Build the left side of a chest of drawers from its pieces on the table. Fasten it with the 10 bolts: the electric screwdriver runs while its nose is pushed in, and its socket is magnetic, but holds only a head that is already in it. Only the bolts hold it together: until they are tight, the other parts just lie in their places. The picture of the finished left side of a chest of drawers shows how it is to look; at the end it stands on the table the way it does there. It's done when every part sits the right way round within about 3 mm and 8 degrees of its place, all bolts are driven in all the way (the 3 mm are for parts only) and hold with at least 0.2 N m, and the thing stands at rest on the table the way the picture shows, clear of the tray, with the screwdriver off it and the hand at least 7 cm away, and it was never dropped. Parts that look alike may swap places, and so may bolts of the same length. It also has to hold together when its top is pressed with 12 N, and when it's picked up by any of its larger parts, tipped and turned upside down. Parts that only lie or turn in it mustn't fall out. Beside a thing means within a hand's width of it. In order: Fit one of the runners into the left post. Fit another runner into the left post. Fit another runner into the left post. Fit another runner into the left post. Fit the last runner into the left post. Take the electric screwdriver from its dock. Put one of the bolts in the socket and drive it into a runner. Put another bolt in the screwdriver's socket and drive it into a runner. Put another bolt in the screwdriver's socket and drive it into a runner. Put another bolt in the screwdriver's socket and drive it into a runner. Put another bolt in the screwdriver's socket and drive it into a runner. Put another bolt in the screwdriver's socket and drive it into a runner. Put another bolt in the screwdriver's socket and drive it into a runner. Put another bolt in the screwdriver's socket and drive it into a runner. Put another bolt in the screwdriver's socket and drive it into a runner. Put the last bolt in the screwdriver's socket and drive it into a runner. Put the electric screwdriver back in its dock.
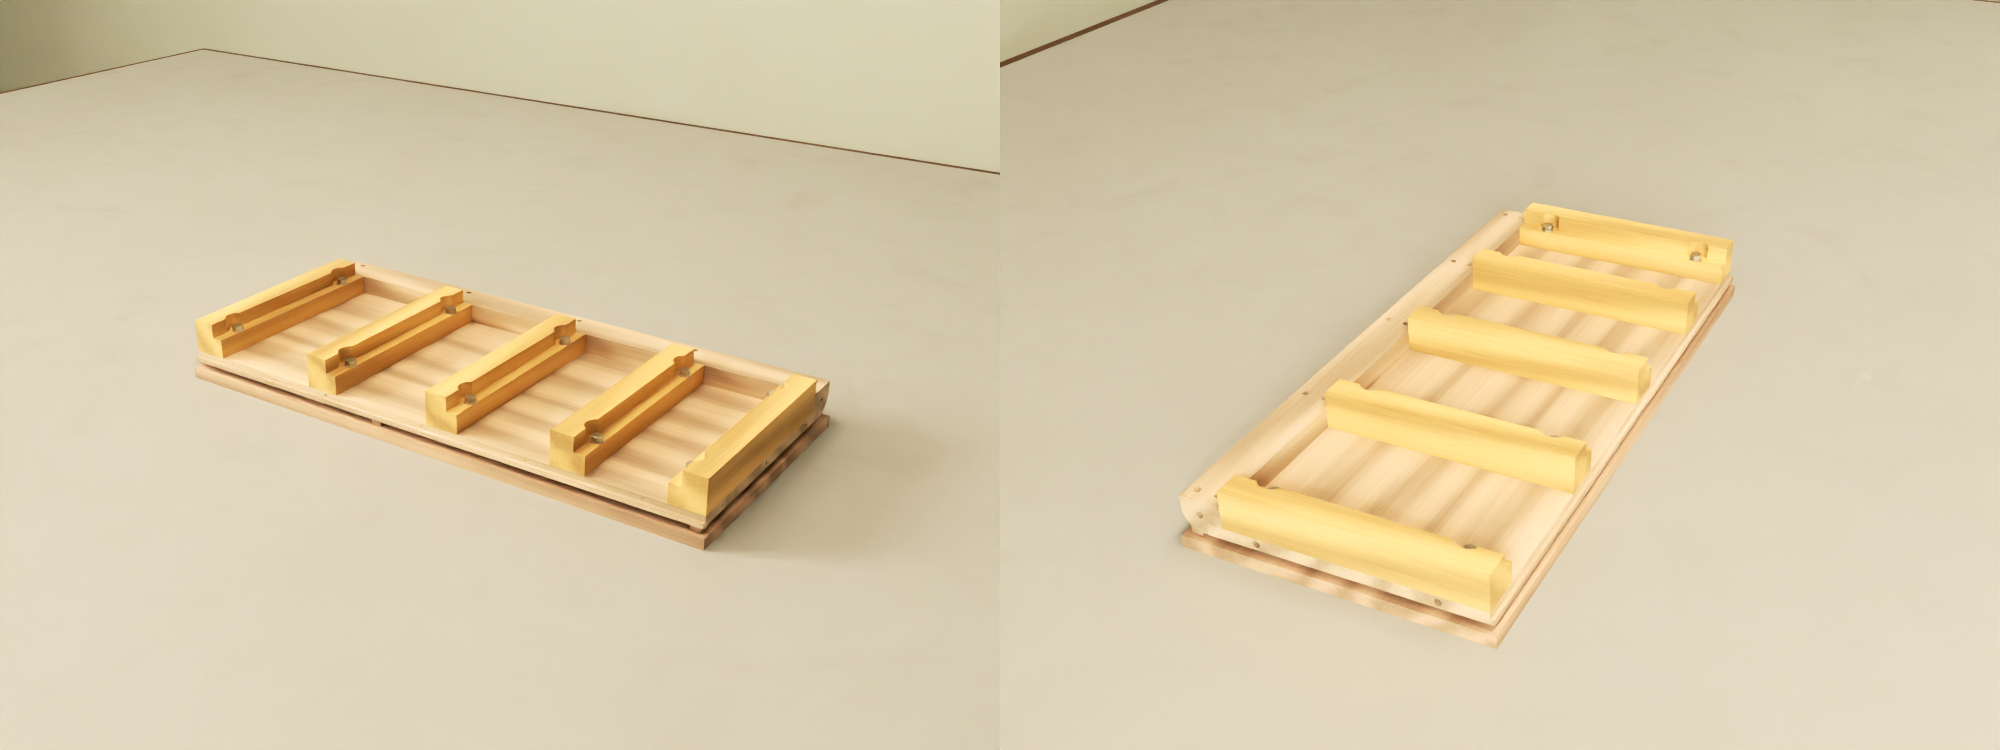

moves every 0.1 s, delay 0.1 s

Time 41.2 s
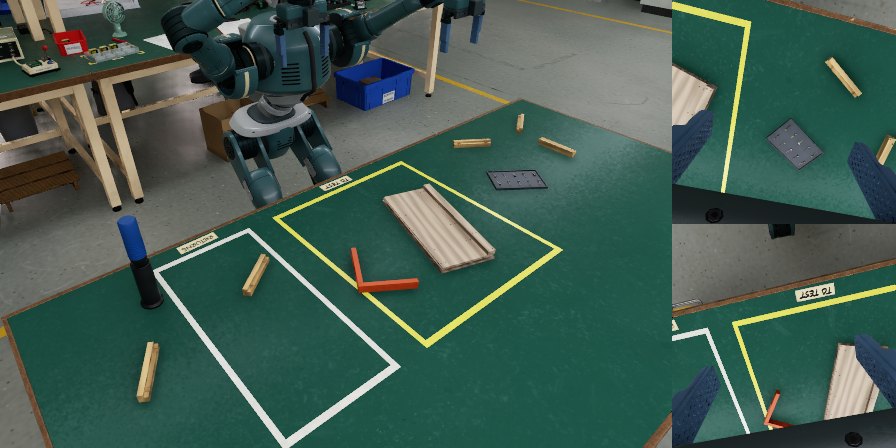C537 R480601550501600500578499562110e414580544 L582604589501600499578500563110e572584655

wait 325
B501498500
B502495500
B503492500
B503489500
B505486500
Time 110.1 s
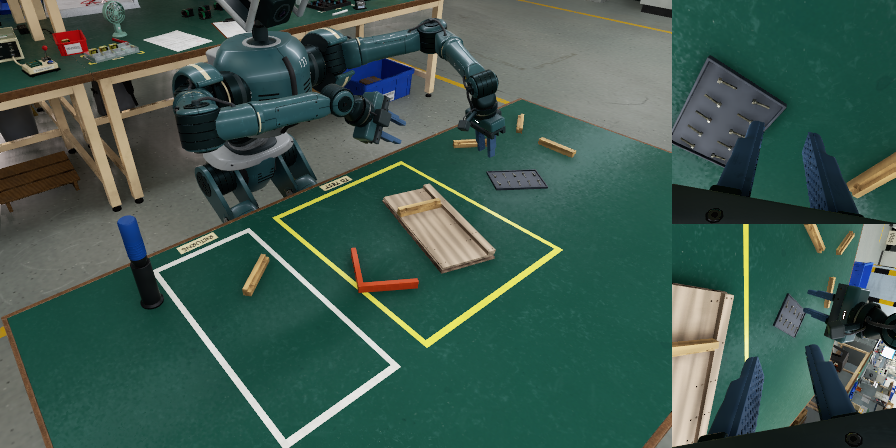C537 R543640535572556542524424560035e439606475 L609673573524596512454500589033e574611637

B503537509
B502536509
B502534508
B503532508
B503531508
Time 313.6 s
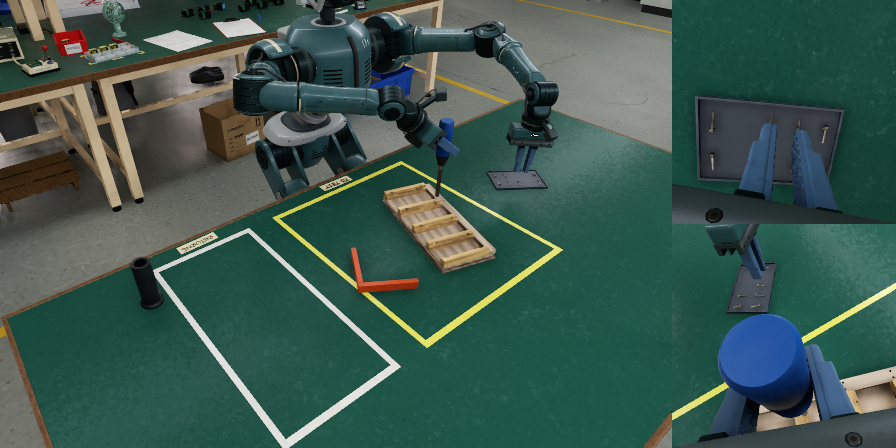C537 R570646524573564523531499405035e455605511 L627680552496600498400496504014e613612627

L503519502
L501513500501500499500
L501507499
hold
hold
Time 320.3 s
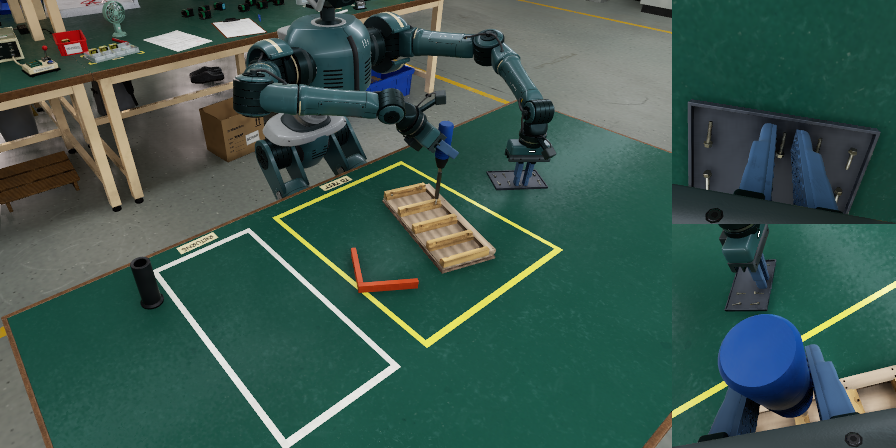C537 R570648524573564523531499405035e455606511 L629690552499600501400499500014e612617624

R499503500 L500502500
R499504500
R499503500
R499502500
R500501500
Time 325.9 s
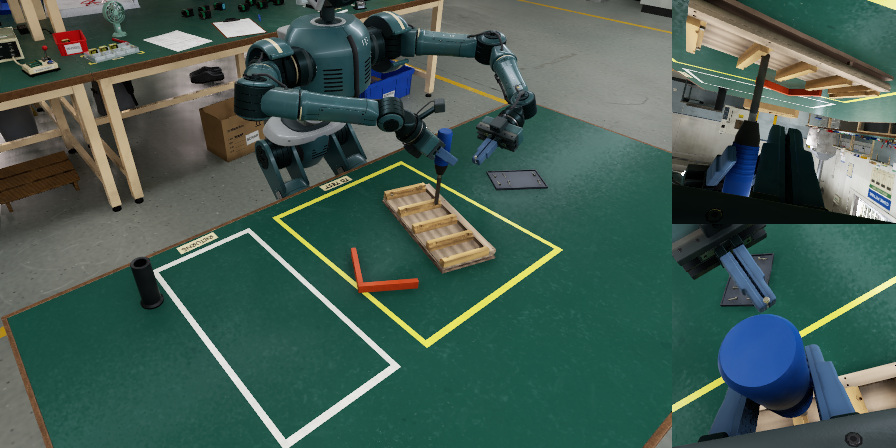C537 R570653524573564523531499405035e455608511 L590661533434541437569500427002e618622640

hold
hold
hold
R499506500
hold
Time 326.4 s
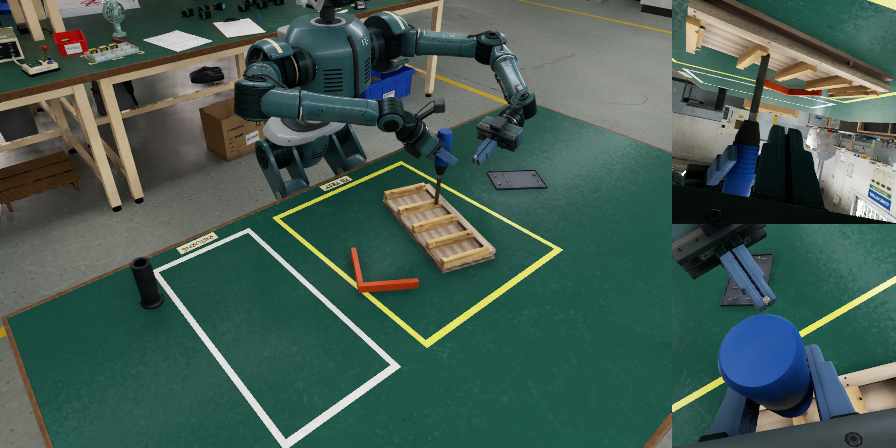C537 R570653524573564523531499405035e455608511 L590661533434541437569500427002e618622640

R500506500
hold
hold
hold
R500506500
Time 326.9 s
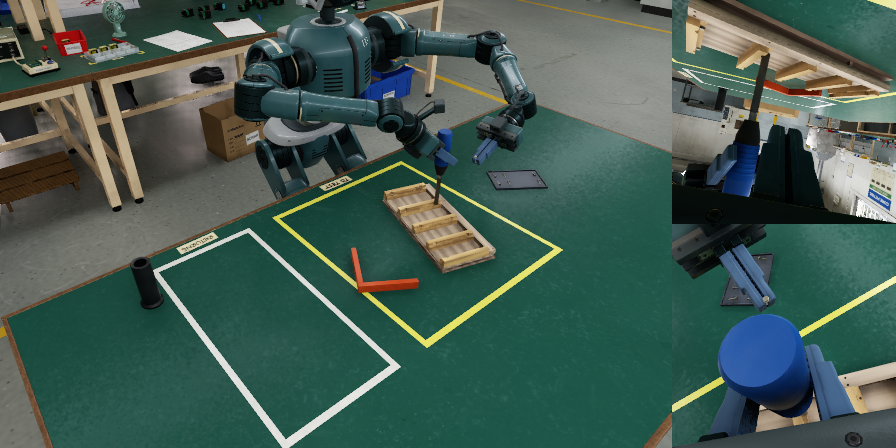C537 R570653524573564523531499405035e455608511 L590661533434541437569500427002e618622640

hold
hold
hold
R500506500
hold
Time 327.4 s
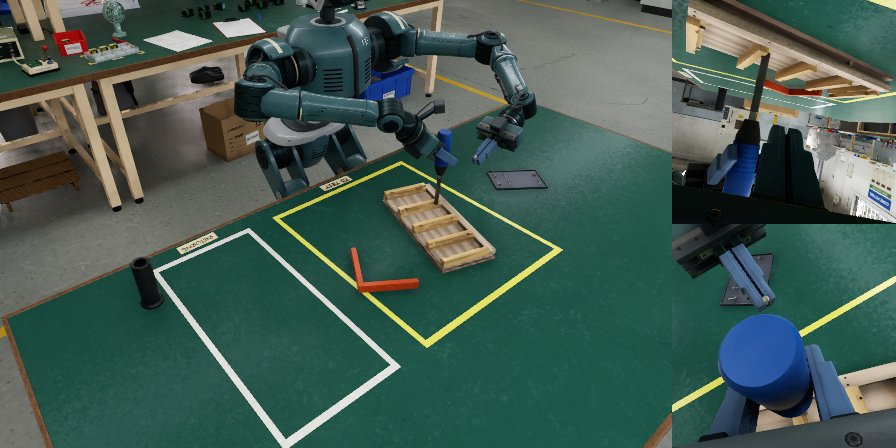C537 R570654524573564523531499405035e455608511 L590661533434541437569500427002e618622640

hold
R500506500
hold
R500506500
hold
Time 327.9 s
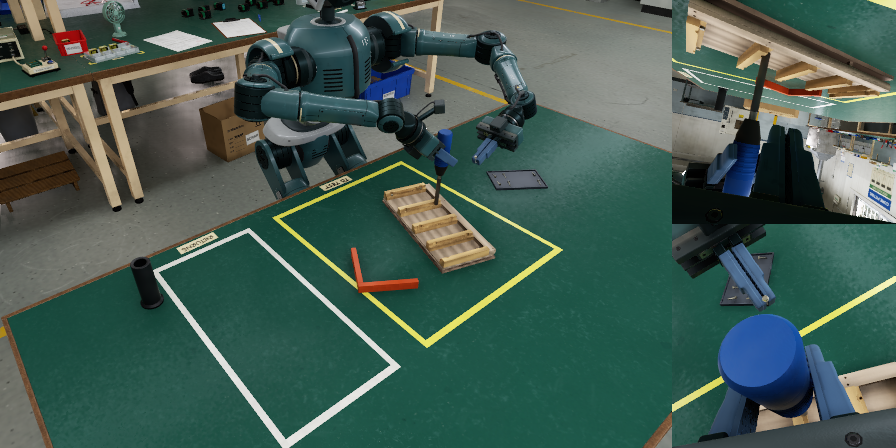C537 R570654524573564523531499405035e455608511 L590661533434541437569500427002e618622640

R500506500
hold
hold
hold
hold
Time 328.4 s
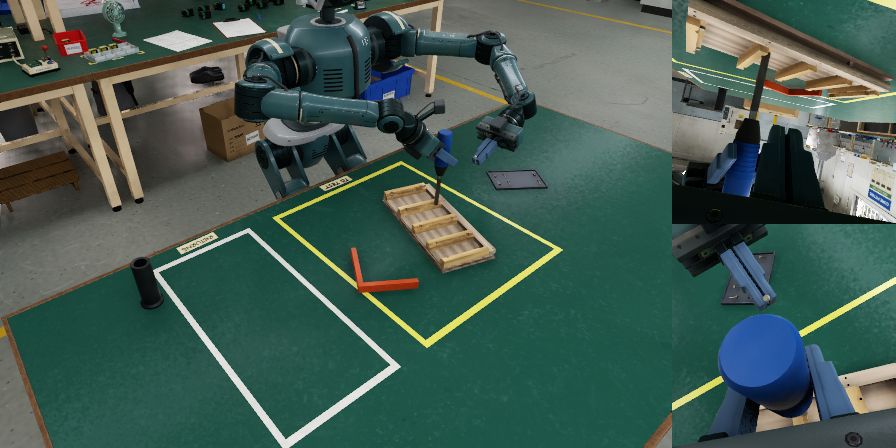C537 R570654524573564523531499405035e455608511 L590661533434541437569500427002e618622640

R500505500500500500500
hold
hold
hold
R500506500
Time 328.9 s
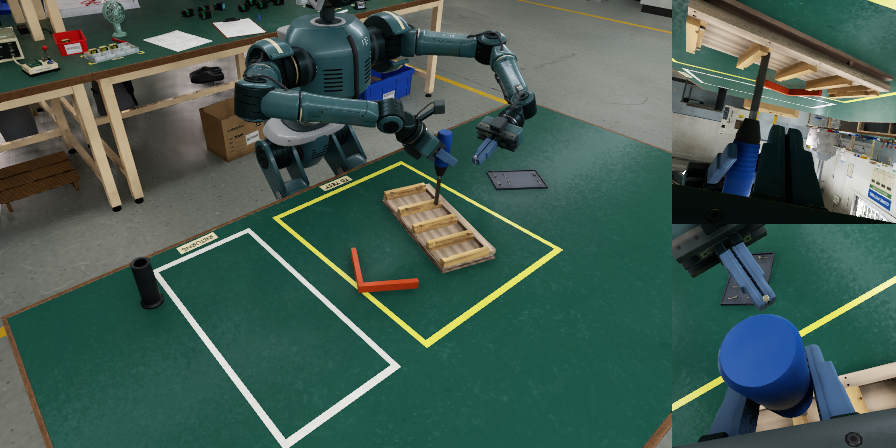C537 R570654524573564523531499405035e455608511 L590661533434541437569500427002e618622640

hold
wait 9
R500503500
R500500500
R501499498502500501500
R503500493506500502500
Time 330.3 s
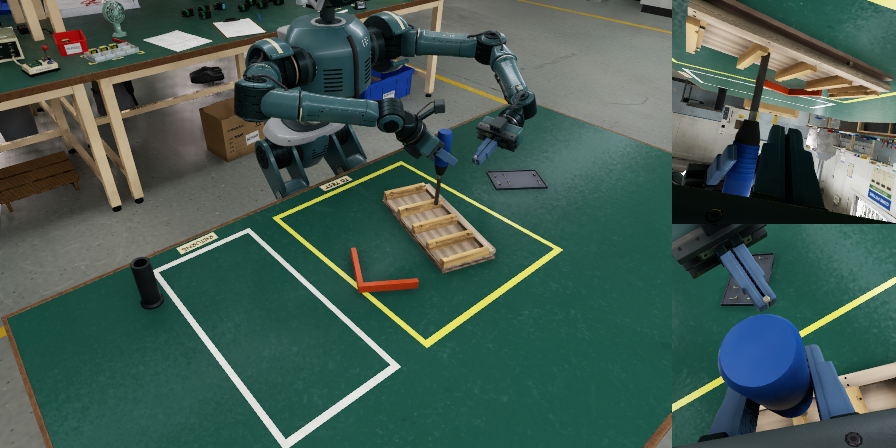C537 R570653524573564523531499405035e455608511 L590661533434541437569500427002e618623640

R504501490509500503500
R504501489509500504500
R504501490509500504500
R504502490509501503500
R504502490509501503500
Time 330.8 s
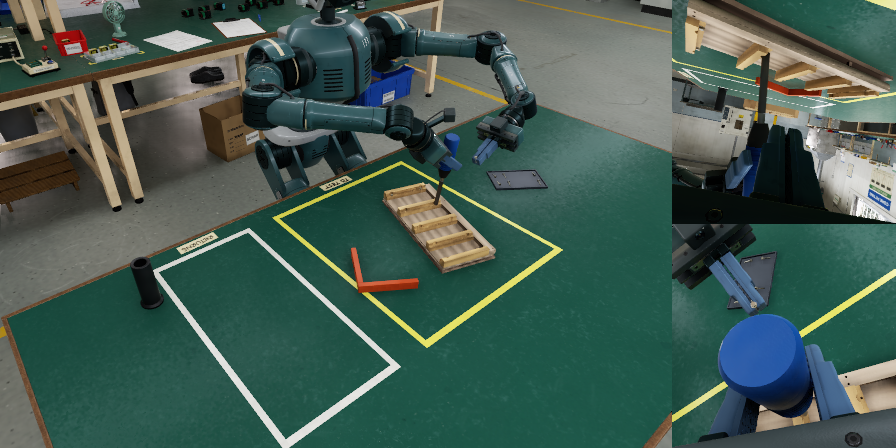C537 R572653519569564533531515406035e460613510 L590661533434541437569500427002e618622640

R505502490509500504500
R505503490509500504500
R504503490509500503500
R503502493507500502500
R502499497
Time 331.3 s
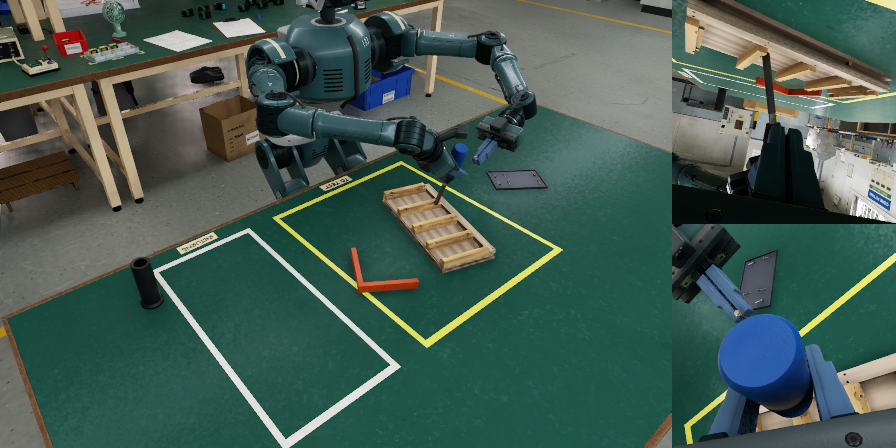C537 R574655513565562545529534411035e467618511 L590661533434541437569500427002e618622640

R501495500 L500500500
R500492500
R500487500
R501480501501500499500
R503472504499499496500
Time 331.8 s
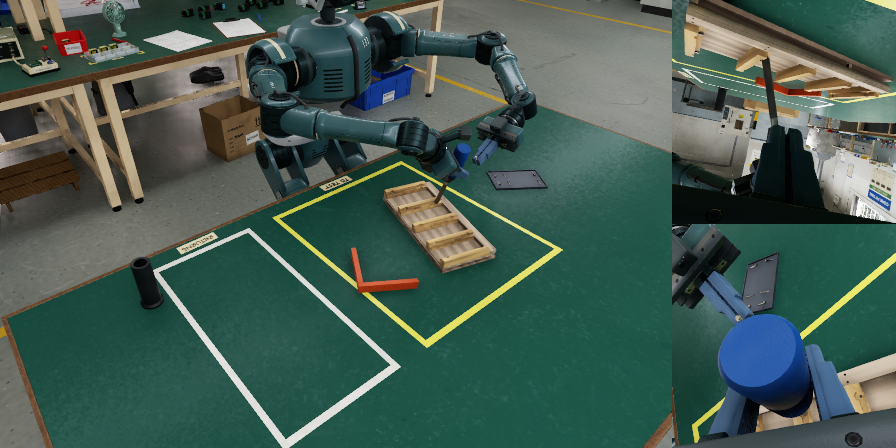C537 R574652513564561546529536411035e468617511 L590661533434541437569500427002e618623640

R506464508497498493500
R508458513496497490500
R510454517496496487500e498487501
R510457518495495485500
R511461519495495484500
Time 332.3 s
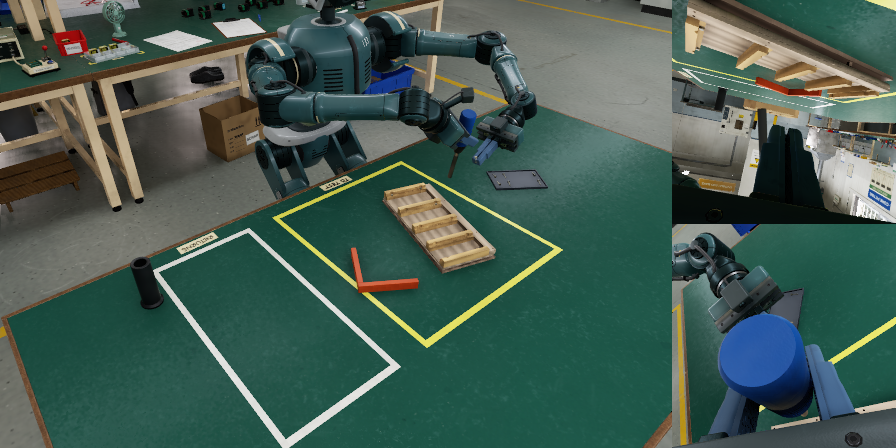C537 R579630519572552546539524411035e467610512 L590661533434541437569500427002e618622640

R511471518495497486500
R510481516496498489500
R507492512497498492500
R506503508498499495500
R504507505
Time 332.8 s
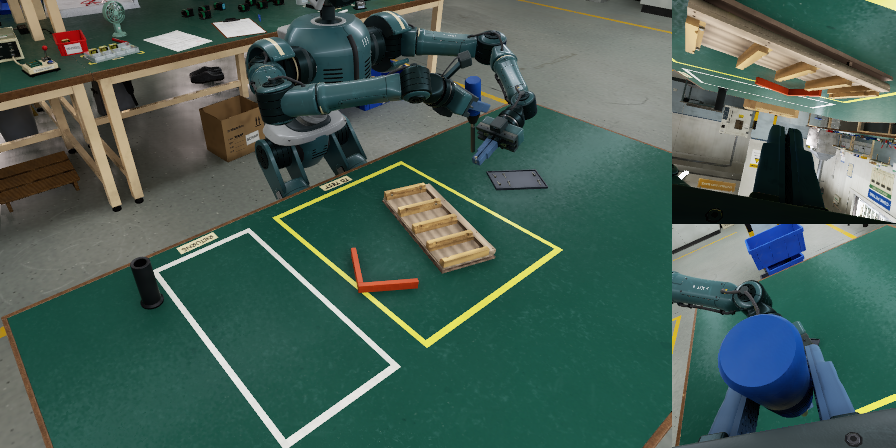C537 R584619527579539546547507412035e468612512 L590661533434541437569500427002e618622640

R502506503500500499500
R501505502
R501505501
R501504500
R500504500
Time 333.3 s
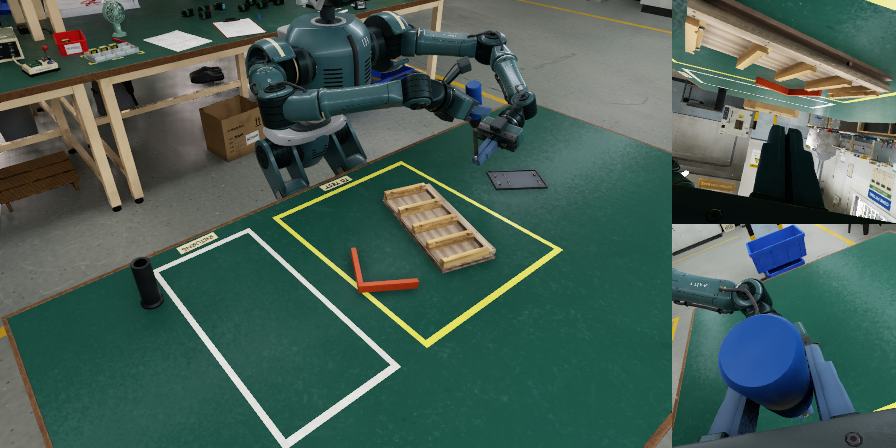C537 R585622529580538546547506412035e468613511 L590661533434541437569500427002e618622640

R500502500
L500499500
hold
hold
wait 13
R499501499
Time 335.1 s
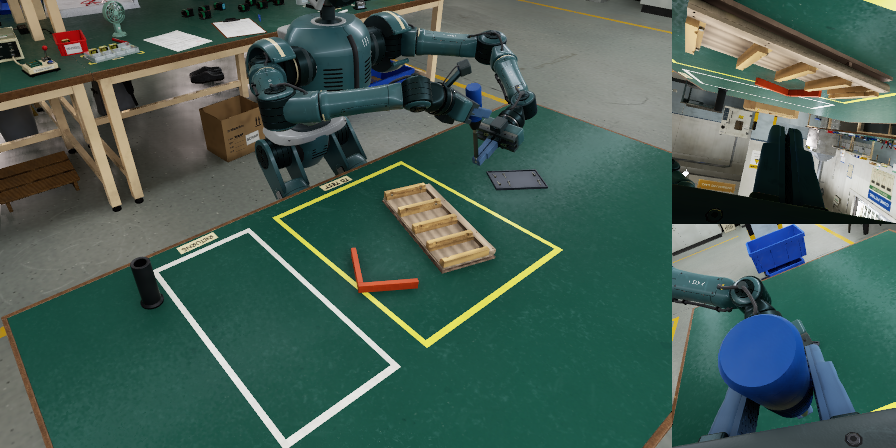C537 R586623529580538546547506412035e468614511 L590661533434541437569500427002e618622640

R499502498
hold
R500501499
hold
R500501500
R501501501
R501502502
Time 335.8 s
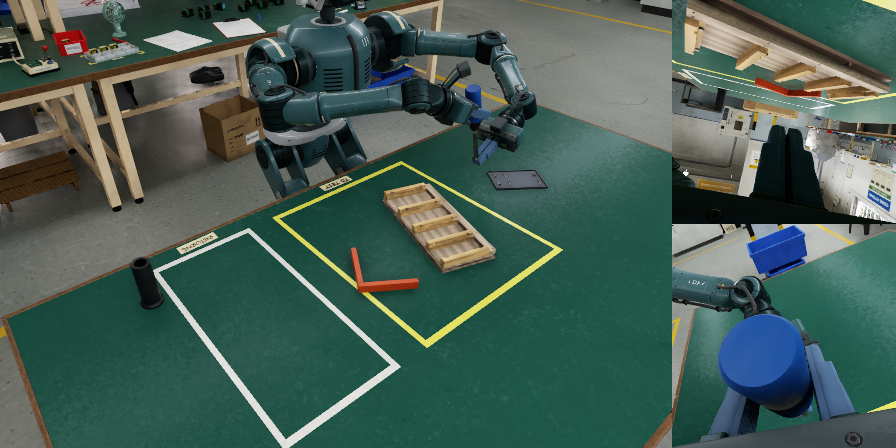C537 R585624528580538546548507412035e468615511 L590661533434542437569500428002e618622640

R502503502
R502504502
R502506502
R502506502
R501505502 L499497499499500501500
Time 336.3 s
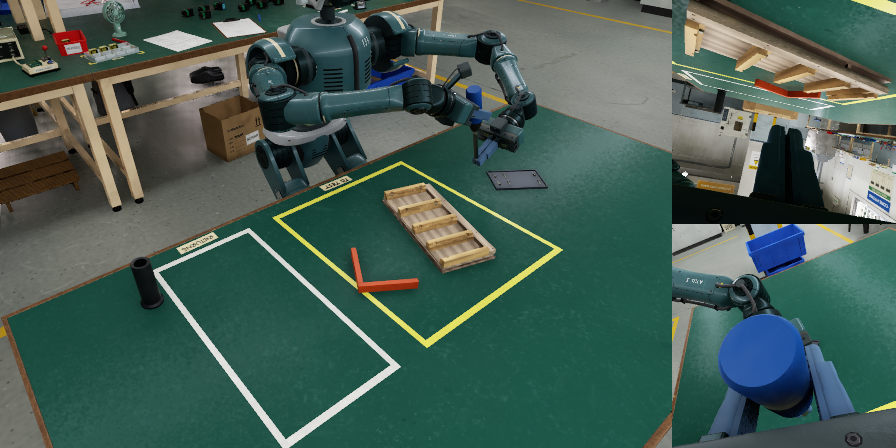C537 R586625529580538546547507412035e469615511 L591662533434542437569500428002e618622640

R501504502
hold
hold
R501503501
R500502501
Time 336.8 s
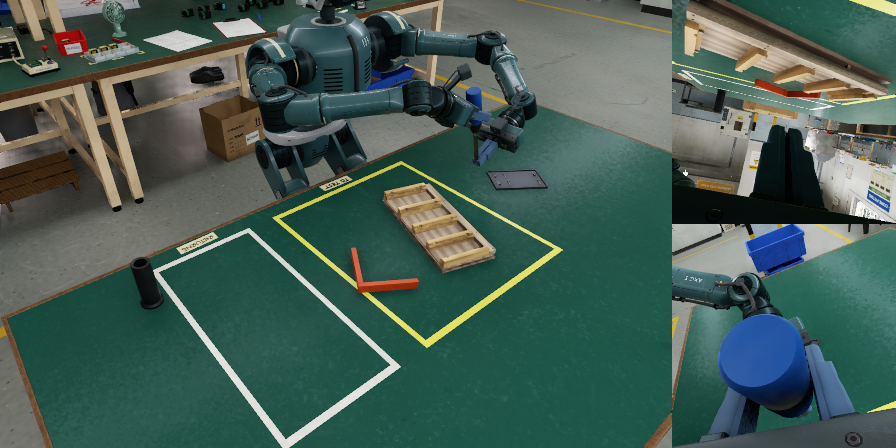C537 R586626529580538546547506412035e469615511 L591662533434542437569500428002e618622640

R500499500 L499497500
R500498500
R500499500
hold
hold
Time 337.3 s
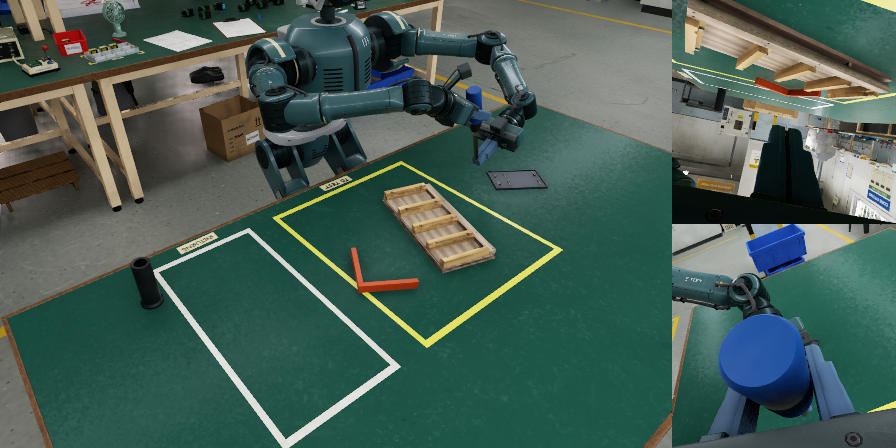C537 R586625529580538546548507412035e468615511 L590661533434541437569500428001e618622640

hold
hold
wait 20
L499499500500500500514
L499499500500500500513
hold
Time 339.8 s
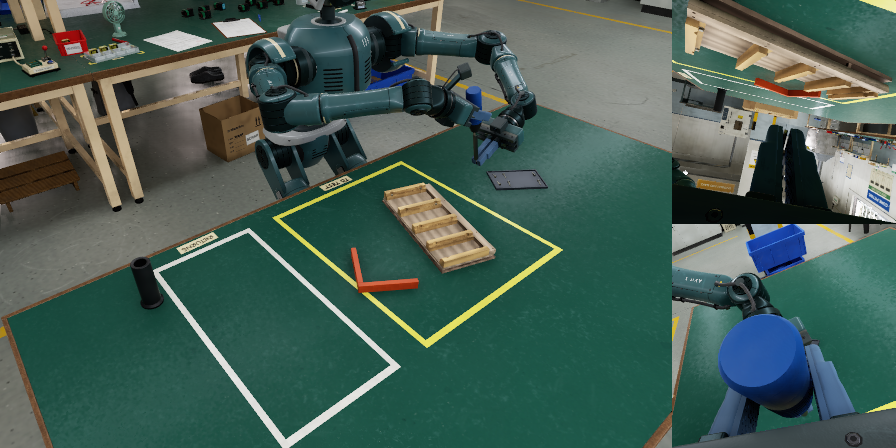C537 R586625529580538546547507412035e468615511 L590661533434542437569500428010e618622640

hold
hold
L502500502
R499498500 L505499504
R495499499499500501500 L509495508500500499500
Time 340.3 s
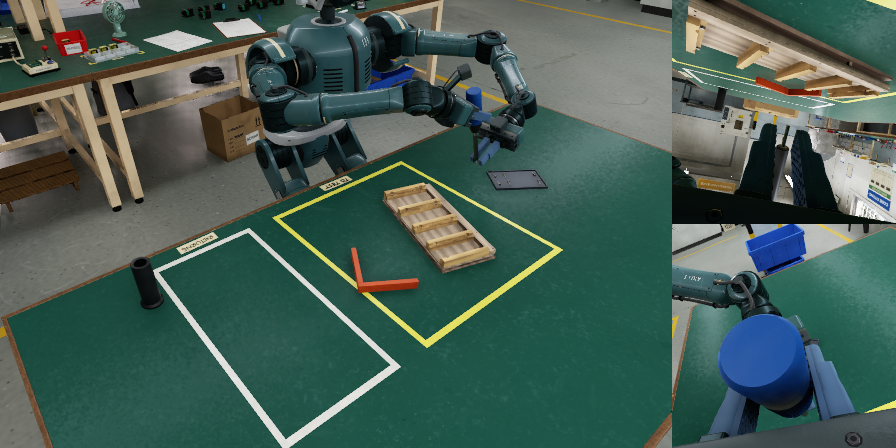C537 R586625529580538546548507412035e468615511 L591661534434541437569500428014e618622641

R489500497498500502500 L513492512499501497500
R478502493497500503500e481492498 L516488516497505491500
R468505489495500505500 L518485519496509484500e501483512
R459508486493500507500 L521482521494514476500
R453512484493499508500 L523480521492519469500
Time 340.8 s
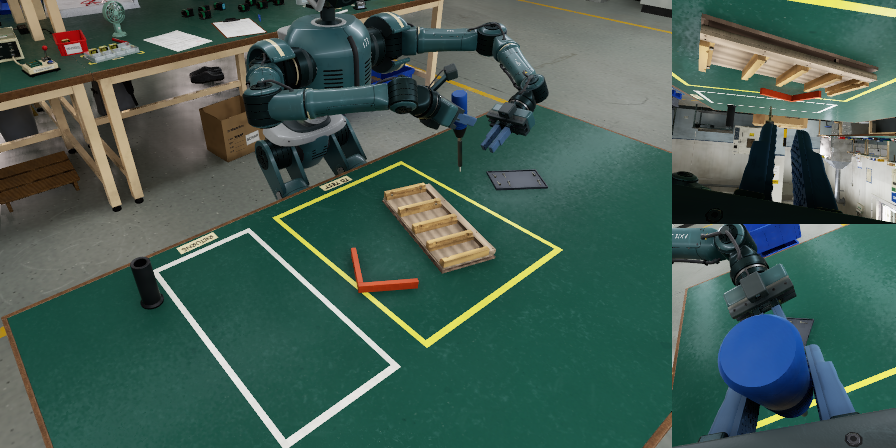C537 R572628524577548542547503412035e456610510 L601653542437552442556479420014e619615647

R452518483493499509500 L525484522492523465500
R455519484493500508500 L525488522493527465500
R463521488494500507500 L526496523494530466500
R473524492496500505500 L525506523496531468500
R486523495498500503500 L521519520498533470500
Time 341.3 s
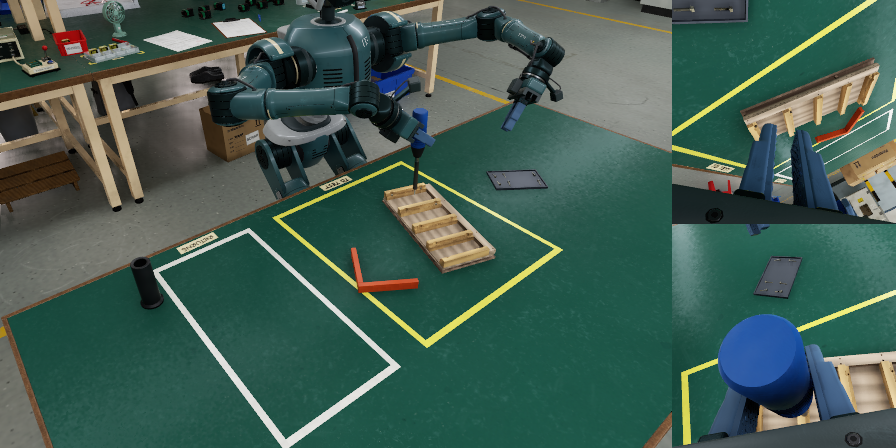C537 R551638517569562536547500412035e441611511 L613647553454579459494451413014e618607648

R494520497 L517530516500535472500e498497493
R499514500 L513536512502536474500
R500508500 L511538510504537476500
R501502500499500500500 L507539508506538478500
L506539506507538480500
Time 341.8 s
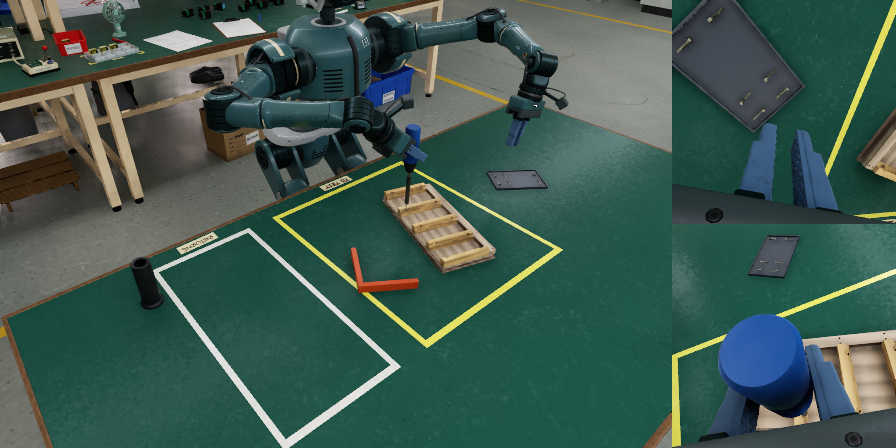C537 R549646517568564536547499412035e438614511 L621667560483598488416479449014e617608642

L505537504507532485500
R499499500 L503534503507525489500
L502529503504515493500
L501524502502507497500
L500516501
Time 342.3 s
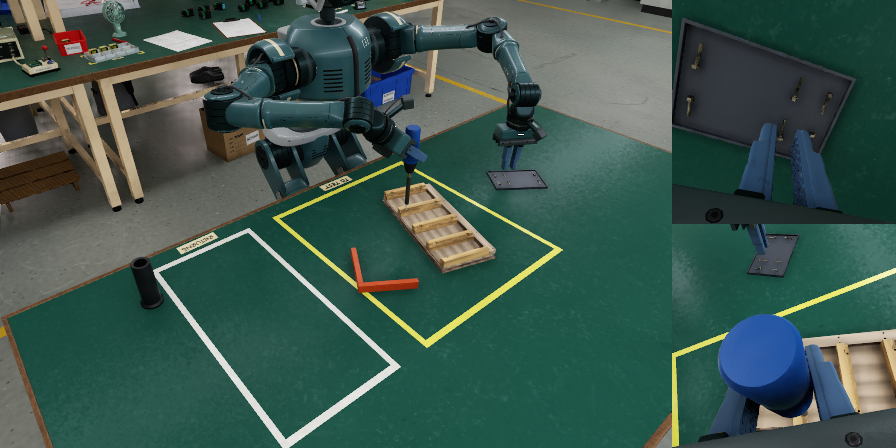C537 R549647517568564535547499412035e438614511 L622685562499600501401499486014e616613636

L499510500
R500499500 L500504500
hold
hold
hold
hold
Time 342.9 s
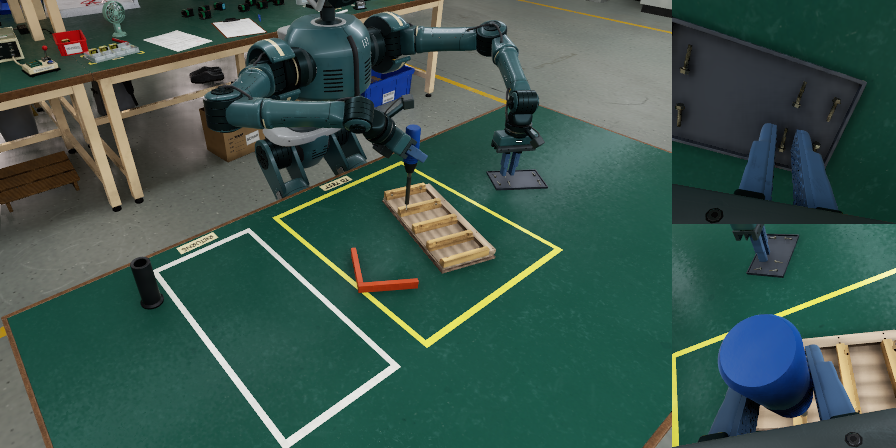C537 R549647517568564535547499412035e438614511 L622688562499600501401499486014e616614635

hold
hold
L500500500
hold
hold
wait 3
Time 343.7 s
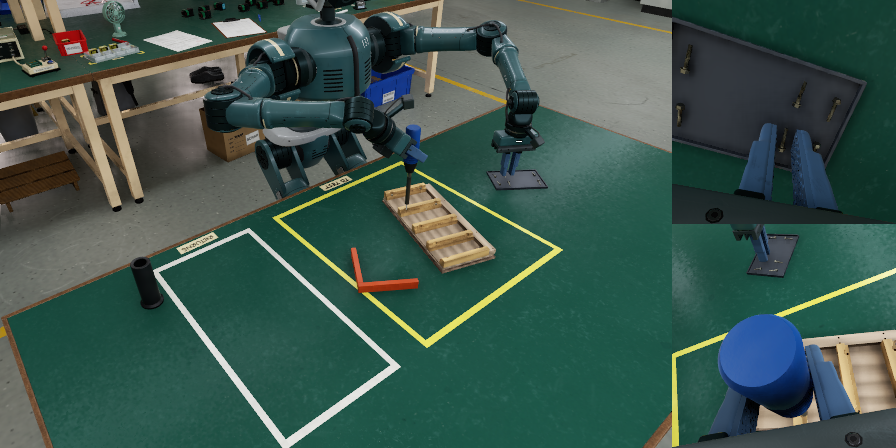C537 R549647517568564535547499412035e438614511 L622688562499600501401499486014e616614635

hold
hold
hold
hold
hold
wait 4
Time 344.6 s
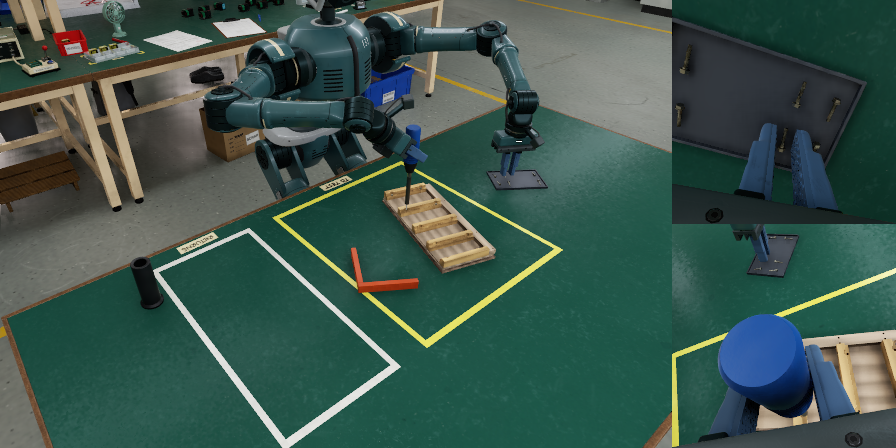C537 R549647517568564535547499412035e438614511 L622688562499600501401499486014e616614635

hold
hold
hold
hold
hold
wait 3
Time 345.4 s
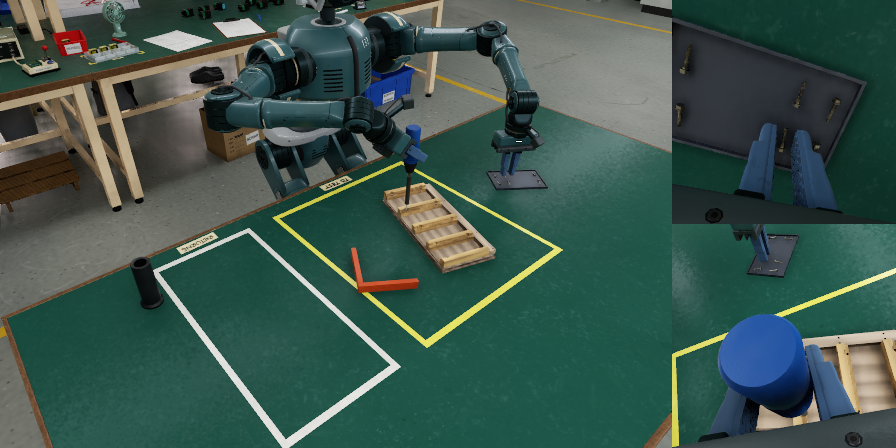C537 R549647517568564535547499412035e438614511 L622688562499600501401499486014e616614635

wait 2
R500502501 L499502500
R500504501 L499504500e499498498
R500504500 L499505500
R500502500 L500504500
L500504501
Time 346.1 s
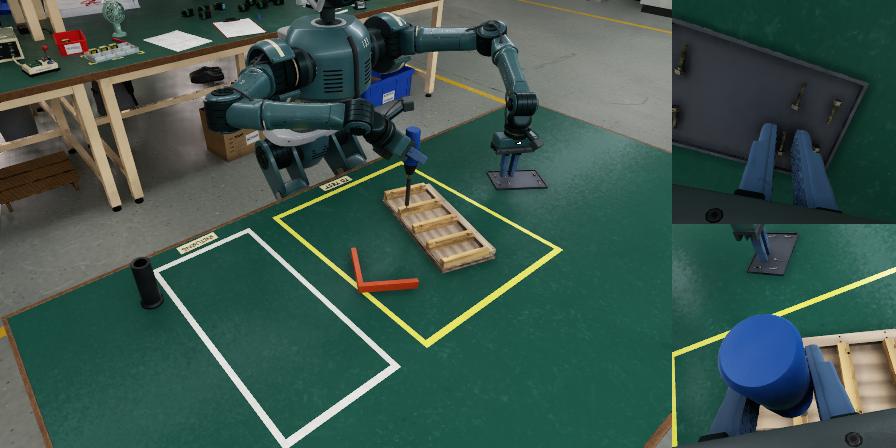C537 R549648517568564535547499412035e438615511 L622689562499600502401499486014e616614635

R500501501e501497500 L500503501
R500502500 L500503501
R499502500
R499504500 L500502500
R499505500
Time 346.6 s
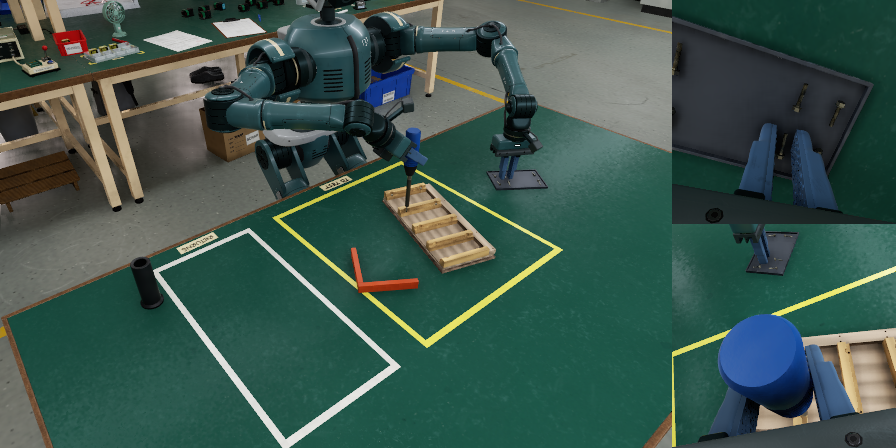C537 R549649517568564535547499412035e438615511 L622691563499600501401499486014e616614635

R499505500
R499505500
R500505500
R501505500
hold
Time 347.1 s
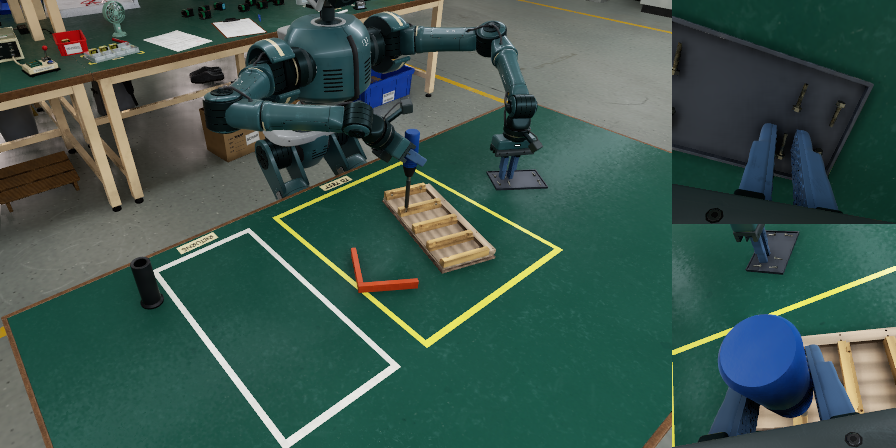C537 R549651517568564536547499412035e438616511 L622691563499600501401499486014e616614635

hold
hold
R500499500
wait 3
L500501500500501500486
R500500500
R500502500
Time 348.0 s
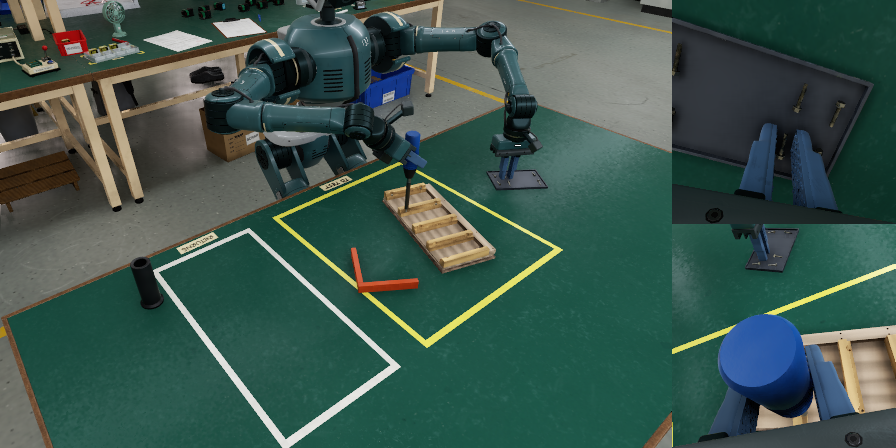C537 R549651517568564535547499412035e438615511 L622691562499600501401500487005e616614635

R500504500 L499501500500500500500
R500504500
R500505500
R500507500
R500507500
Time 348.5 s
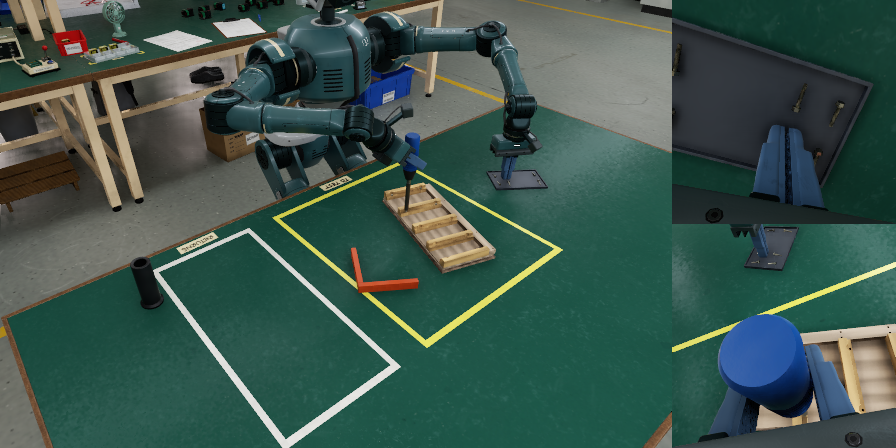C537 R549652517568564535547499412035e438616511 L622691562500600501401500487002e616614635

hold
hold
hold
L500498500
L500494500
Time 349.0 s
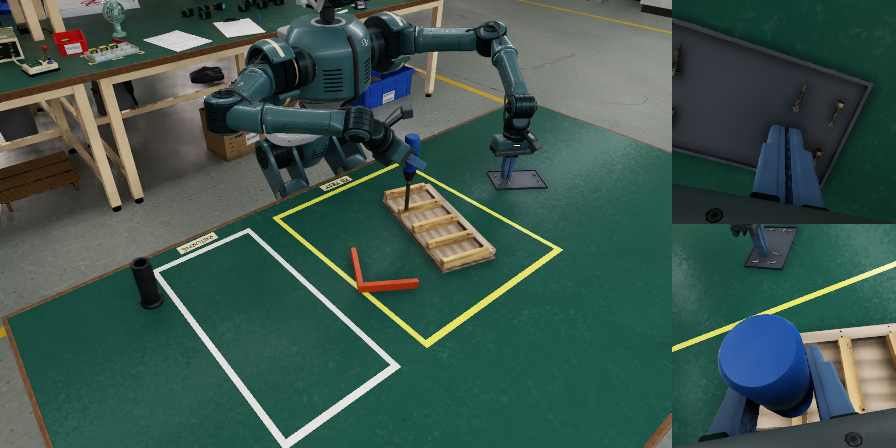C537 R549652517568564535547499412035e438616511 L621691563499600502401500487002e616614635

L500487500
L500481499499498500500
L498477495498493503500
L494477492497487506500
L488479487494478510500
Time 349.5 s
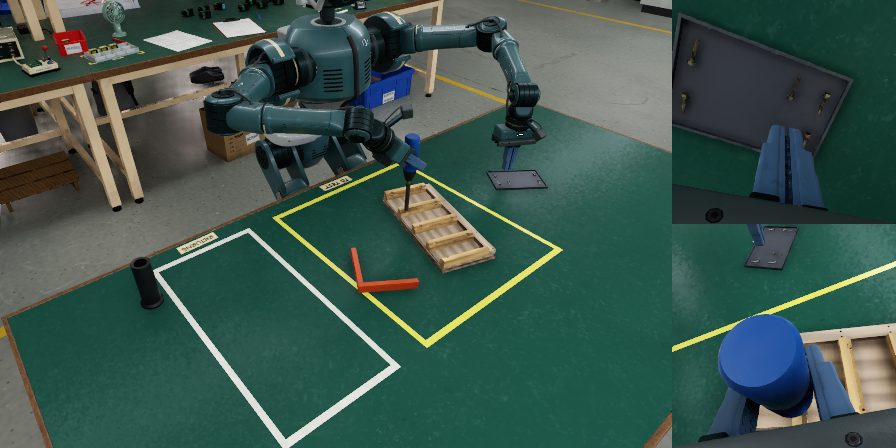C537 R549652517568564535547499412035e438616511 L620680561495600498403495476002e616611636

R500506500 L483480484492470514500
L481483482493466518500
L480484480494463521500
L480485479496463523500
L480485480497465525500e502503506
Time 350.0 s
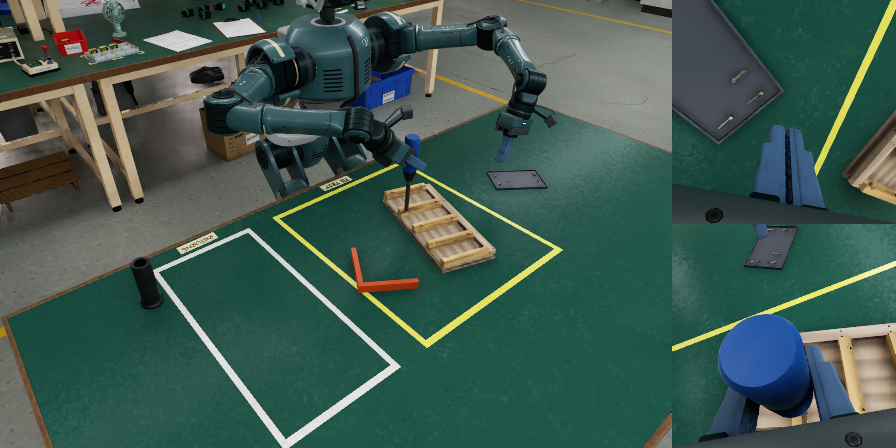C537 R549653517568564535547499412035e438616511 L610670551469592475445462426002e617612640

L480487481499466527500
L480489481502467529500
R501506500 L480489480504469530500
L480489479505470532500
L480491480506473534500
